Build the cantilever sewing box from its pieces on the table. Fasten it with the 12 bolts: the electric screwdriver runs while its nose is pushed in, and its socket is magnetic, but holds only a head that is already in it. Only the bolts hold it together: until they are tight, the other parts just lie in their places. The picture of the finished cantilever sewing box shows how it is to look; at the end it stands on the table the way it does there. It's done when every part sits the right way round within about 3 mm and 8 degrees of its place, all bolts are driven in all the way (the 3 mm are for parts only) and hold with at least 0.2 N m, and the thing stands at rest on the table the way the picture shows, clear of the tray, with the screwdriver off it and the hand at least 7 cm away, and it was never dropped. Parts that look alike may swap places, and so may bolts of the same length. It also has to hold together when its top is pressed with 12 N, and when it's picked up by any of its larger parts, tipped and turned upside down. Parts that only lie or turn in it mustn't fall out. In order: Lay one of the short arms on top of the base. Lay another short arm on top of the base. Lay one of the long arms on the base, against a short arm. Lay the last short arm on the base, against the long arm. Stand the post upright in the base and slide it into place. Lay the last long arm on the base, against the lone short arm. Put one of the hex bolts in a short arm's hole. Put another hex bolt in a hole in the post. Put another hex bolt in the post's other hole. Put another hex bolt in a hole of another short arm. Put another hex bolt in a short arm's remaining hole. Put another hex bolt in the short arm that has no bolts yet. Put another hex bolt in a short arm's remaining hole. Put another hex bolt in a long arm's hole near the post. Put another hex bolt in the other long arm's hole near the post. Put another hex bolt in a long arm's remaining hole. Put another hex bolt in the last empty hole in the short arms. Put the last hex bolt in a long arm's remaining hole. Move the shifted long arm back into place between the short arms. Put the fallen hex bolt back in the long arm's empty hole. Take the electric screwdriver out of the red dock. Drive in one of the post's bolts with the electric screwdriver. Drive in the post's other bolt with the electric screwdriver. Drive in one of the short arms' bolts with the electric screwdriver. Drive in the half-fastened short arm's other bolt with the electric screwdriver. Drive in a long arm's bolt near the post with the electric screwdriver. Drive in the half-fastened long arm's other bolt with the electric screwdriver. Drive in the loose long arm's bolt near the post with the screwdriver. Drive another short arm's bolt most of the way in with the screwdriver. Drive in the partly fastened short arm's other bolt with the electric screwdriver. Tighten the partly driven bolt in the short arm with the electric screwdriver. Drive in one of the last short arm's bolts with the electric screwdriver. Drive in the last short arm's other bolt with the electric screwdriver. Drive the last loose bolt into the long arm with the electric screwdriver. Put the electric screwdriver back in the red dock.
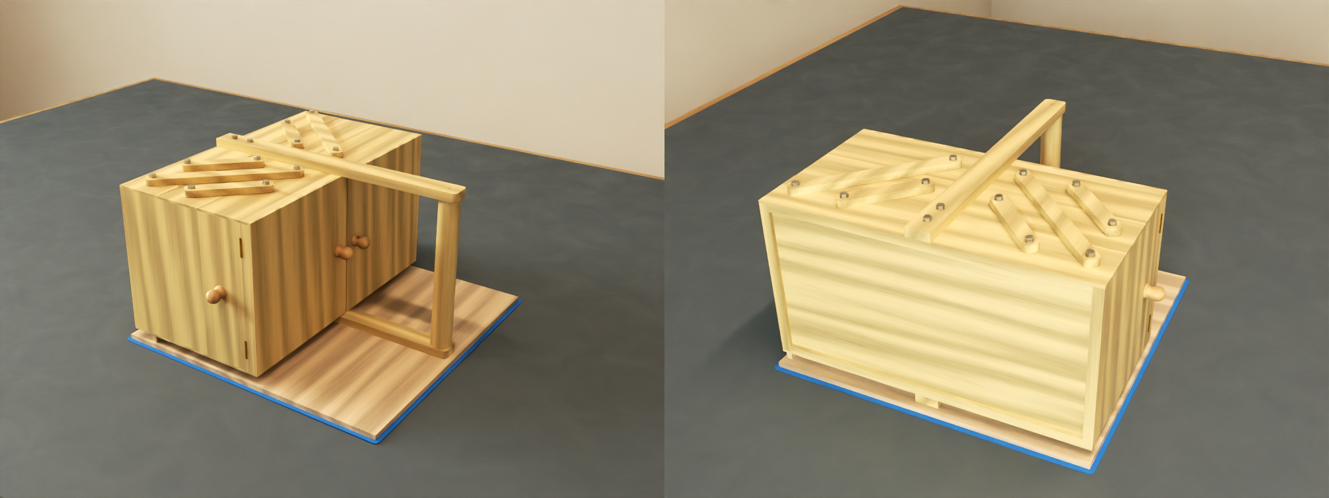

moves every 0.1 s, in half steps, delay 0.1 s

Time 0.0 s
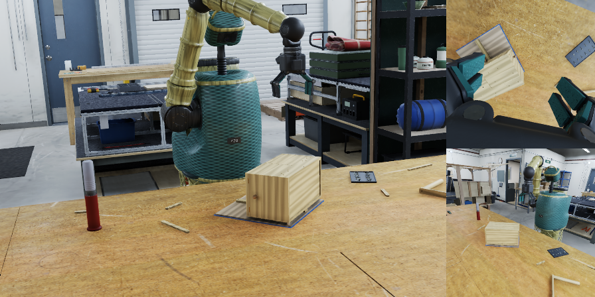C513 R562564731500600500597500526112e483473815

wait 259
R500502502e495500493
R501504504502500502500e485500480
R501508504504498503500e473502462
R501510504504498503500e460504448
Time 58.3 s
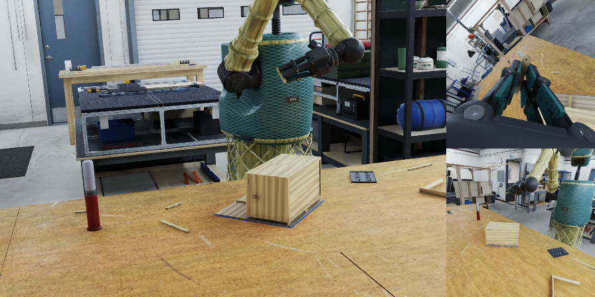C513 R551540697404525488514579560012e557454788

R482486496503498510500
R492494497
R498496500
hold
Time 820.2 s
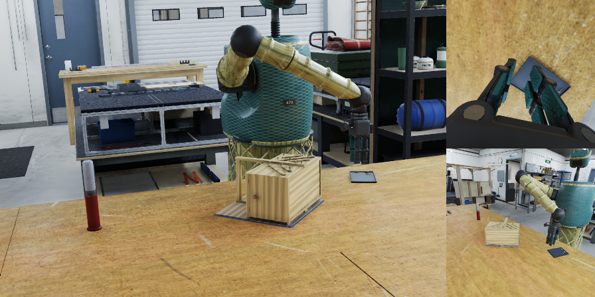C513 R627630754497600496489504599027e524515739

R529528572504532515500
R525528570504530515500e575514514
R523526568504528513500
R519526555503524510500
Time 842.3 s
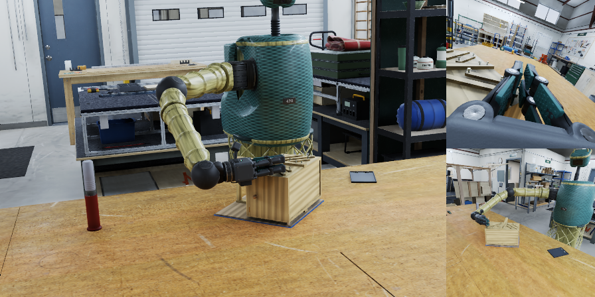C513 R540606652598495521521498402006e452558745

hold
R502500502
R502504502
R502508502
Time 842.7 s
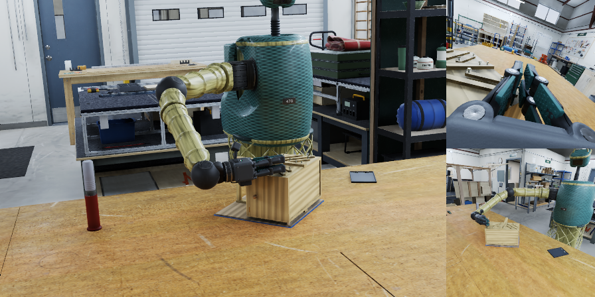C513 R540606652598495521521498402006e452558745

R502506500
R502504500
hold
R502502500
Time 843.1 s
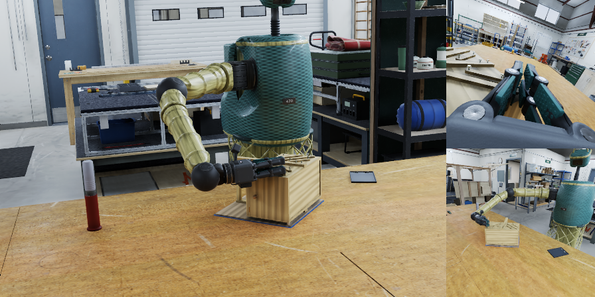C513 R540607652598495521521498402006e453558745

hold
R502502502
hold
hold
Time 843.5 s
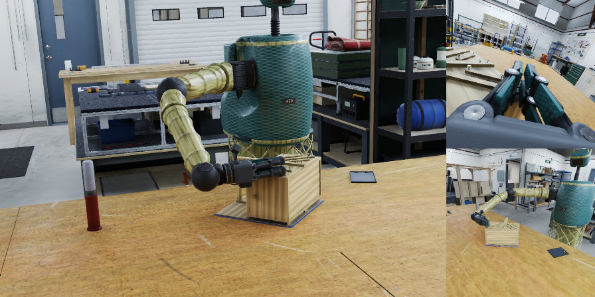C513 R540607652598495521521498402006e453558745

R501500504
R500500502
R500502502
R500502500
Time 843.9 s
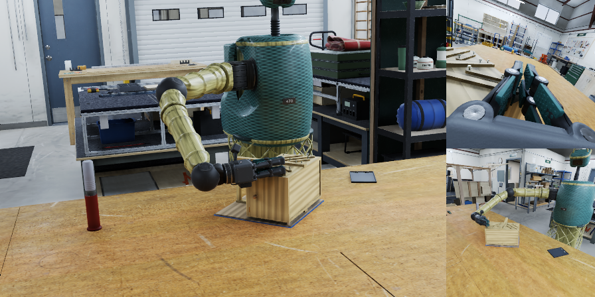C513 R540607652598495521521498402006e453558745

hold
R502500500
hold
R502502500
hold
R502500500
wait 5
Re526462487
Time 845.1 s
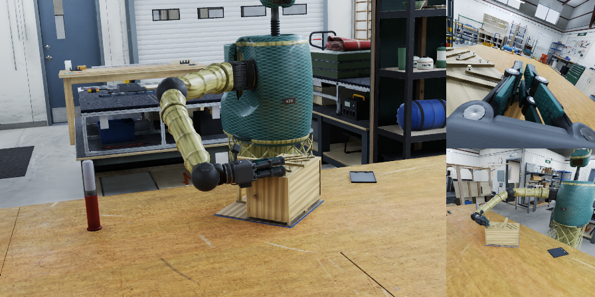C513 R540607652598495521521498402006e453558745

hold
hold
hold
hold
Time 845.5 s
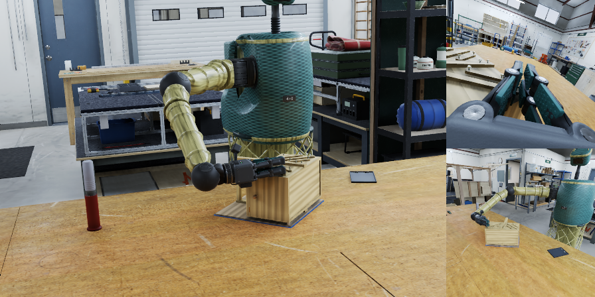C513 R540607652598495521521498402006e456554743

hold
hold
hold
hold
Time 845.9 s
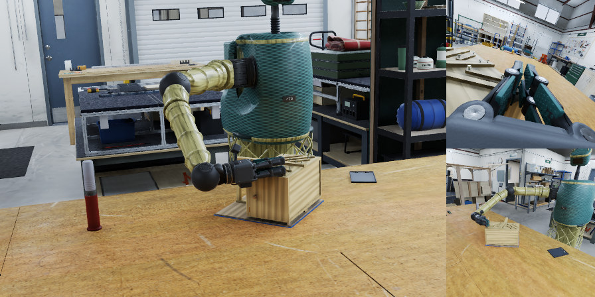C513 R540607652598495521521498402006e456554743

hold
hold
hold
hold
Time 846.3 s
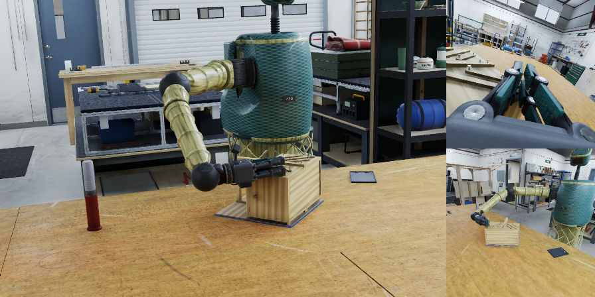C513 R540607652598495521521498402006e456554743

hold
hold
hold
hold
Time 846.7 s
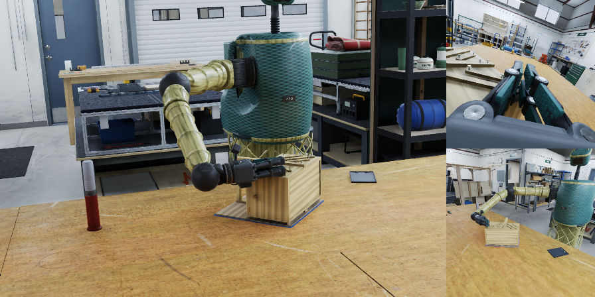C513 R540607652598495521521498402006e456554743

hold
hold
hold
hold
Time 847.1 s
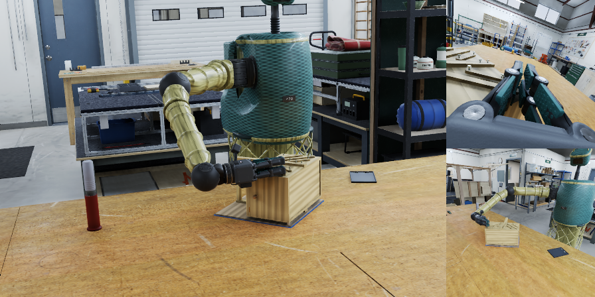C513 R540607652598495521521498402006e456554743

hold
hold
hold
hold
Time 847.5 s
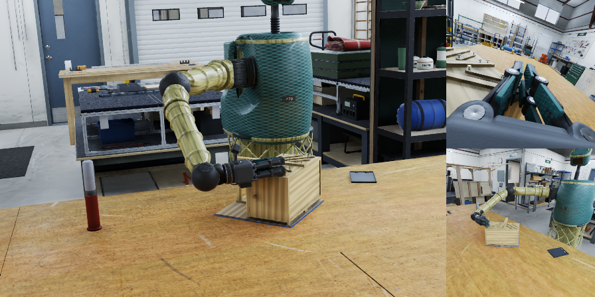C513 R540607652598495521521498402006e456554743

hold
hold
hold
hold
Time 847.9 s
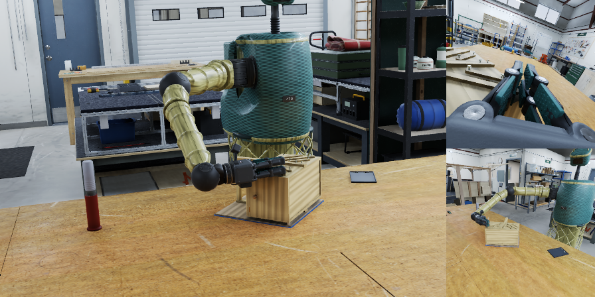C513 R540607652598495521521498402006e456554743

hold
hold
hold
hold
hold
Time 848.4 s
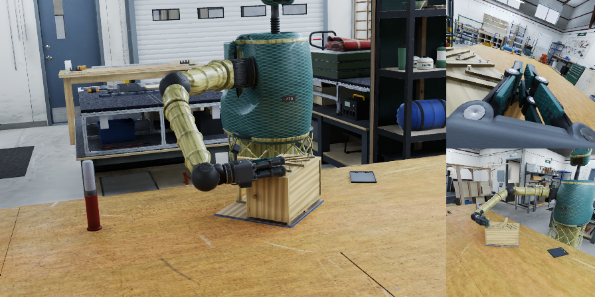C513 R540607652598495521521498402006e456554743

hold
hold
R502500502500500500507
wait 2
R500498500
hold
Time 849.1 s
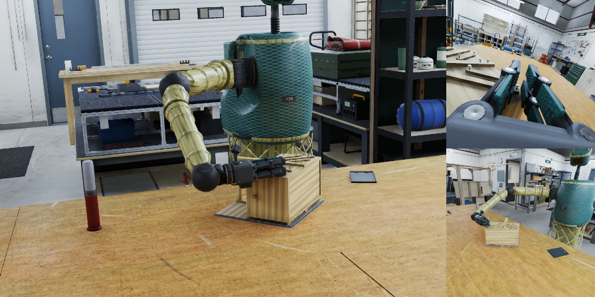C513 R540607652598495521521498402013e456554743

hold
hold
R502494500
R502488502
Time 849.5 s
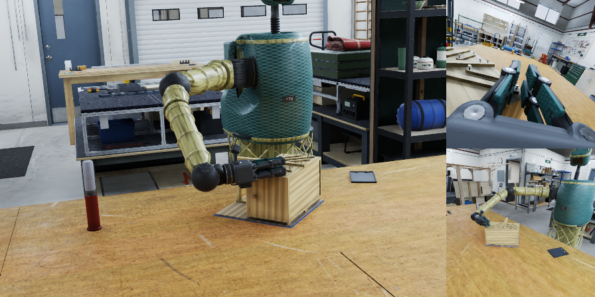C513 R540607652598495521521498402013e456554743

R503482504496500501500
R505476509492500501500
R510468513486500500500
R512464516480500501500
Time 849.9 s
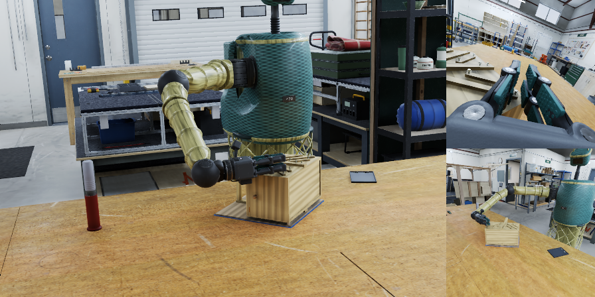C513 R540604653598496521521495402013e455551744

R515464520471498502500
R519468527467498502500
R522476529466500501500
R522482529464498501500
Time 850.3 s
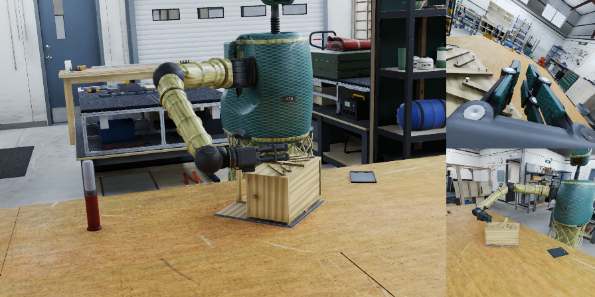C513 R543597657598501522522477405013e450544747

R523488527462498501500
R524494529464498501500
R522498529463496503500
R520502529463496503500
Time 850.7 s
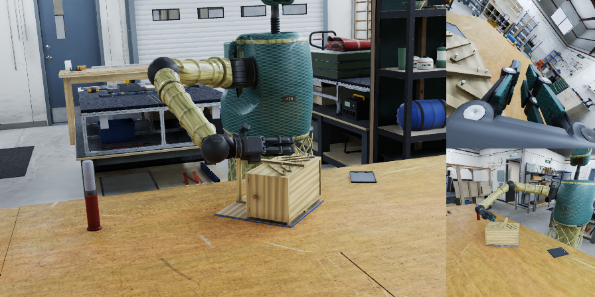C513 R548594663597507522522452415013e445540750

R520502531464496501500
R522500531464494501500
R522500531464494501500
R522502529464494501500
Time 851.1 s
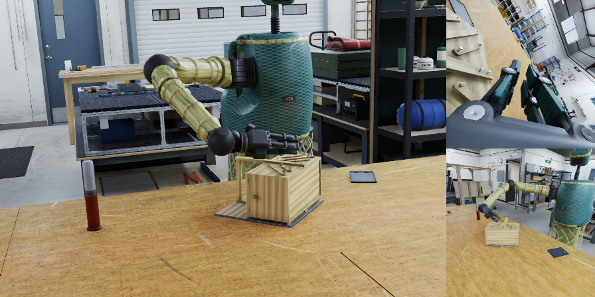C513 R553595669596514522526431432013e442537752

R522502529464494501500
R522500529464492501500
R522498531466492501500
R522498531465492503500e487496510
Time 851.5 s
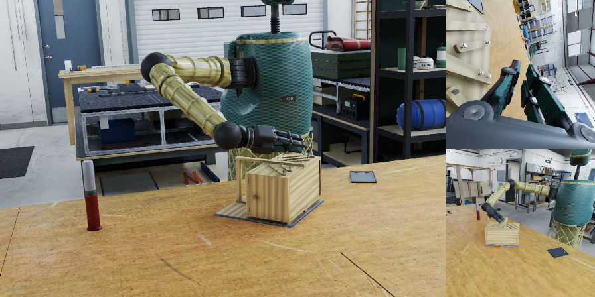C513 R557595676595521522529416455013e439536754

R522498531463490503500
R522500529464490501500
R525500527466490501500
R524500529466488501500
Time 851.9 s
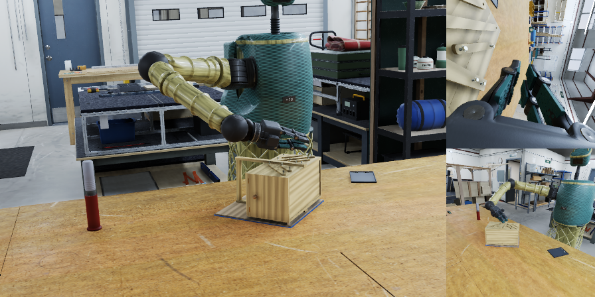C513 R562595682594528521532407481013e437535756

R522498529466488501500
R521500527466488501504
R520502529466488501500
R522502531466486501500
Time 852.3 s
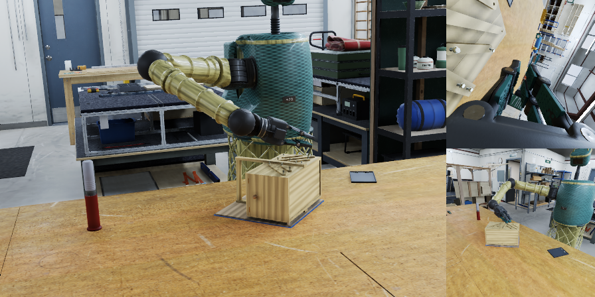C513 R567595688591534521533406508014e436534757

R522500531466486501500
R524500531466486501500
R522500529467486502500
R522498529467484502500
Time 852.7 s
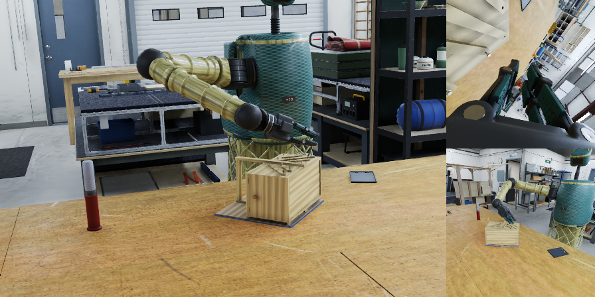C513 R571596694589541521532412535017e435532758

R522498529467484502500
R522500531467484502500
R520500531467482502500
R520500529467482502500
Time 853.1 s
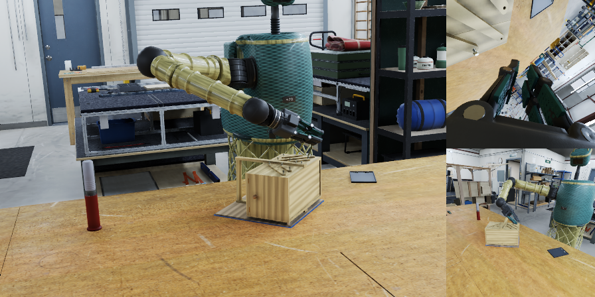C513 R576596701586547520527424559017e436530758

R522502529467482502500
R522502529467482502500
R522504531469480502500e506496497
R522504531469480502503
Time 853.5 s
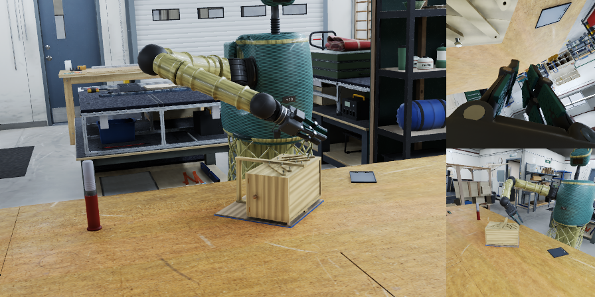C513 R580596707583552520518441579017e437528757

R522506531469480502500
R524506529469480502500
R524510529469478502500
R525510527469478502500
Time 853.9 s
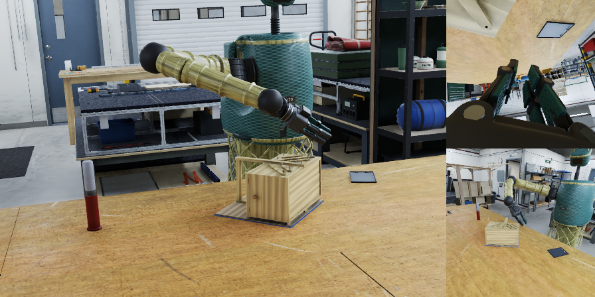C513 R585598713579558519506461592020e439526756

R523510527471478502500
R521512527471478502500
R522514529471478502500
R524516529471476502500
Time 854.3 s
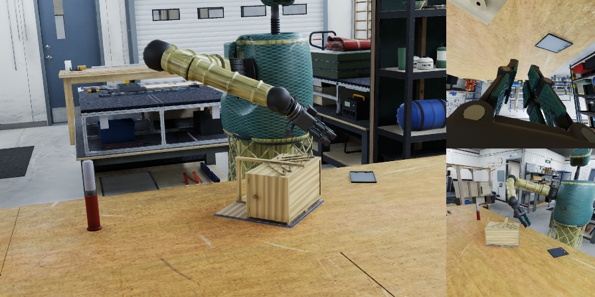C513 R590600719575563519491482598020e443524755

R525514527471476502500
R523514527473476503500
R522512529473474503500
R522514529473474503507e526492487
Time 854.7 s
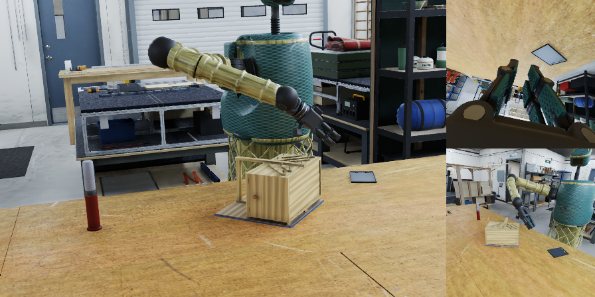C513 R595603725571568518473502596020e448522752

R522516529473474503500
R522518529475474503500
R521516527475474503500
R520516529475474503500
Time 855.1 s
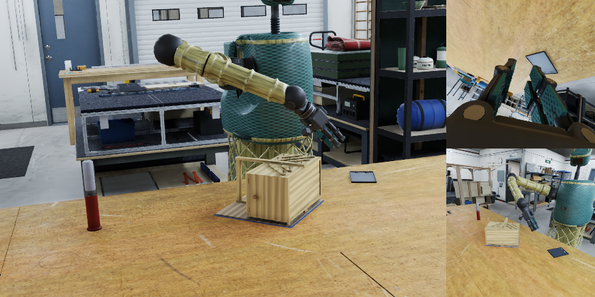C513 R600607731566573518455520587027e454520749

R520518533475474503500
R520518533475472503500
R520516529475472503500
R521516527477472505500e536490487
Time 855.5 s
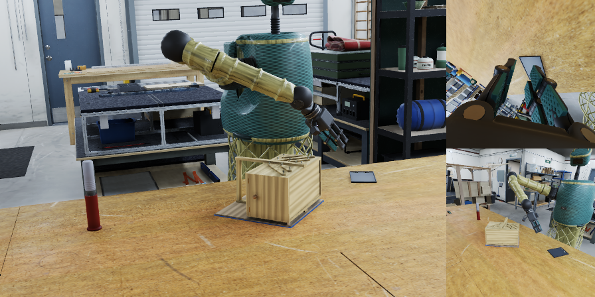C513 R604611737561578517438533571027e461516747

R523518527477472505500
R525518525477470503500
R525518527479470503500
R522518529479470503500
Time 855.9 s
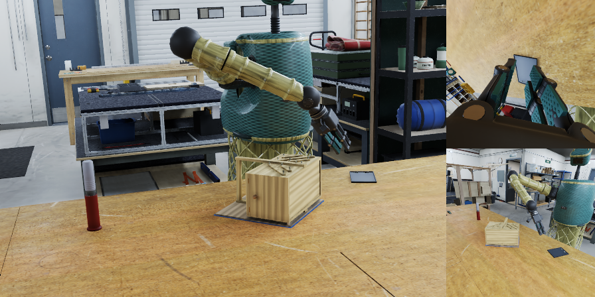C513 R609615743555582515424542549027e469514744

R520518529479470503500
R522518529479470503500
R522518531481470504500
R518516533481468504500
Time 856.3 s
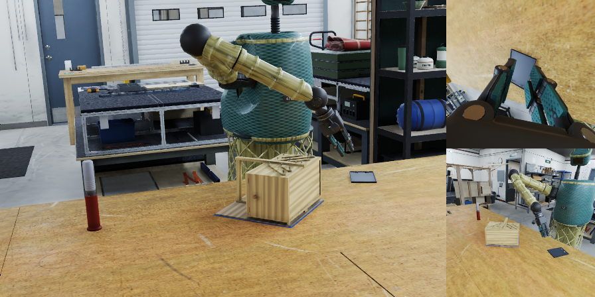C513 R613619749550586514414546524027e479512742

R518516531481468504500
R518516531481468504500e545496494
R520518529483468506500
R522520529483468506500
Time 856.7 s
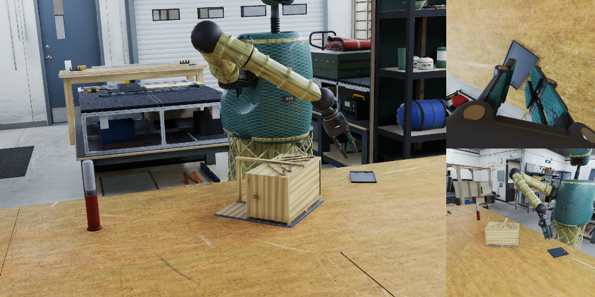C513 R617622756544589514411545497027e489510741

R522518529483468504500
R520516529485468504500
R514512520490478503500
hold
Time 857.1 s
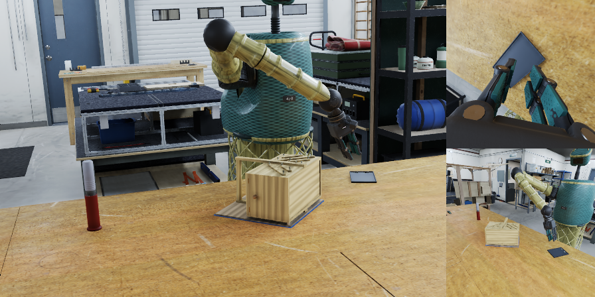C513 R622626762537592513413540470027e500509740

hold
hold
hold
hold
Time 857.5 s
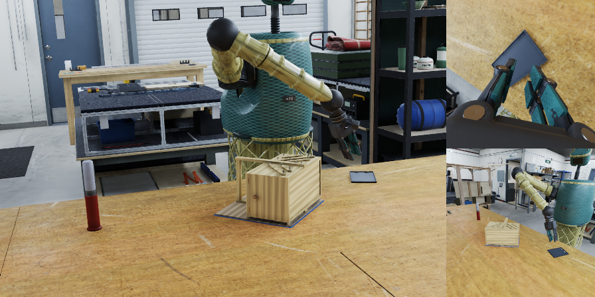C513 R622627763537592512414539466027e502508740

hold
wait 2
R505504507498494502500e506506497
R516510516492480503500
R525516525487470504500
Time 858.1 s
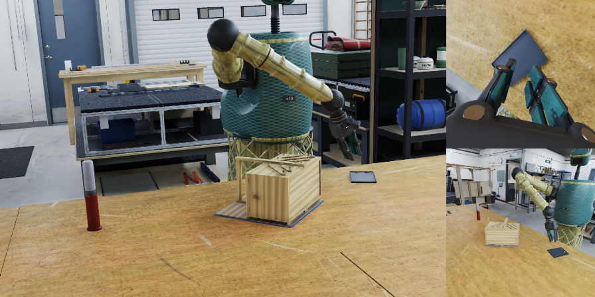C513 R623628764536593512415538463027e502509740

R528518530485466504500
R524518531487466504500
R522516529487466504500e551508499
R522516529487466504500
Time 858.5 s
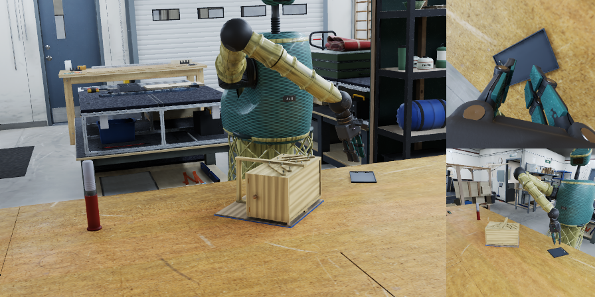C513 R628632770530595511426530439027e514509739

R522518529489466507500
R522518531489464507500
R520520529489464505500e550510505
R519520527489466505500
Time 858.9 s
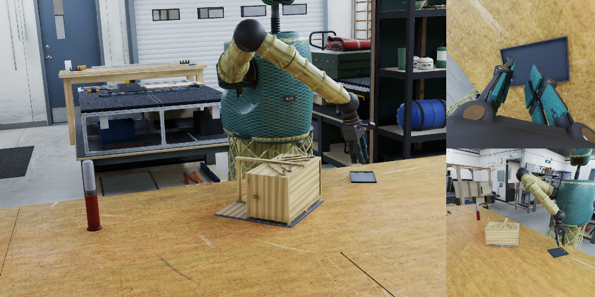C513 R633635776523597510444521420027e525510740

R517520526491468505500
R517518524493470505500
R515520520493474505500e538516501
R512520516496482503500
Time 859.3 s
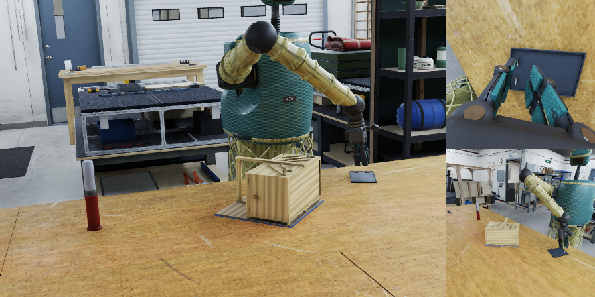C513 R637640781517598509464514408027e535512741

R507518511498488502500
R503514506498492500500
R500508502
R500504500
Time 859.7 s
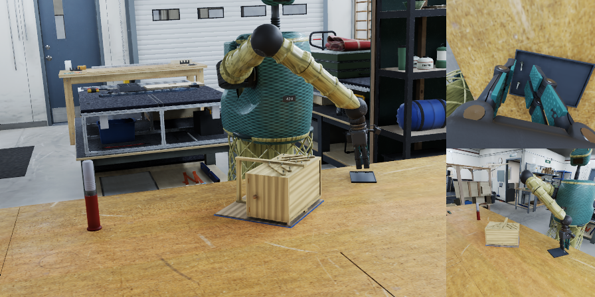C513 R638643783515599508472512405027e540515741

R500502500
hold
hold
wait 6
Re518474515
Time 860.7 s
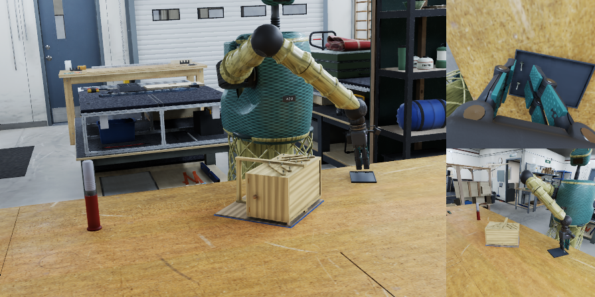C513 R638644783515599508471512405027e541515741

Re538442531
Re551428543
Re552428547
Re554434551
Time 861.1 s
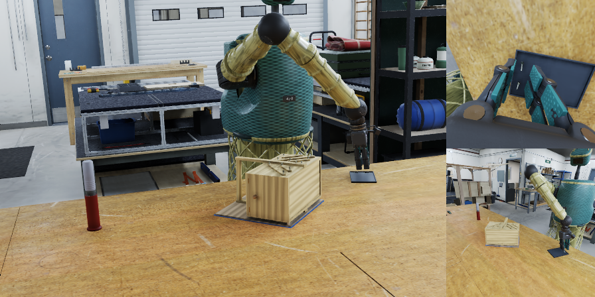C513 R638644783515599508472512405027e547505746

Re552440551
Re550448551
Re548454551
Re544460548
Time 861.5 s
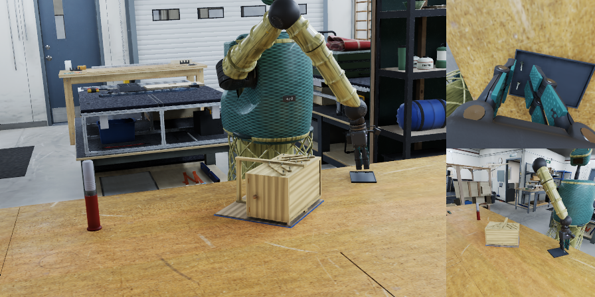C513 R638644783515599508471512405027e558492757

Re539466543
hold
Re511494511
hold
